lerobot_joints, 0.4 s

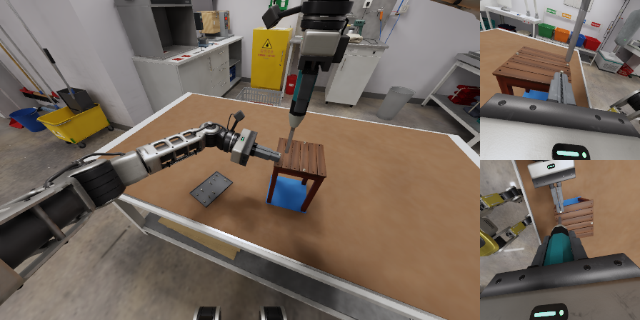R joints 115 31 -90 87 -69 104 -15, 451 -129 382, 0 0 -100, 96 -28 0, 34. L joints 63 16 -75 64 -35 61 -90, 464 -105 211, -29 -94 -17, -96 29 0, 2. Torso joints 412. Base. Head 0 44. Camera 122 0 529, 72 0 -70, 0 -100 0
{"right_j1.pos": 114.6, "right_j2.pos": 30.8, "right_j3.pos": -89.9, "right_j4.pos": 87.0, "right_j5.pos": -68.9, "right_j6.pos": 103.6, "right_j7.pos": -15.1, "right_grip.pos": 31, "left_j1.pos": 63.2, "left_j2.pos": 15.8, "left_j3.pos": -74.5, "left_j4.pos": 64.1, "left_j5.pos": -34.8, "left_j6.pos": 60.7, "left_j7.pos": -89.9, "left_grip.pos": 2, "t1.pos": 412.1, "forward.pos": 0.0, "left.pos": 0.0, "turn_left.pos": 0.0, "pan.pos": -0.1, "tilt.pos": 44.1}

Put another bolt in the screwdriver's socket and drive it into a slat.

{"right_j1.pos": 113.7, "right_j2.pos": 28.1, "right_j3.pos": -90.1, "right_j4.pos": 84.6, "right_j5.pos": -69.8, "right_j6.pos": 102.6, "right_j7.pos": -15.1, "right_grip.pos": 1, "left_j1.pos": 63.2, "left_j2.pos": 15.8, "left_j3.pos": -74.8, "left_j4.pos": 64.0, "left_j5.pos": -35.1, "left_j6.pos": 60.7, "left_j7.pos": -89.8, "left_grip.pos": 0, "t1.pos": 412.1, "forward.pos": 0.0, "left.pos": 0.0, "turn_left.pos": 0.0, "pan.pos": -0.1, "tilt.pos": 44.1}
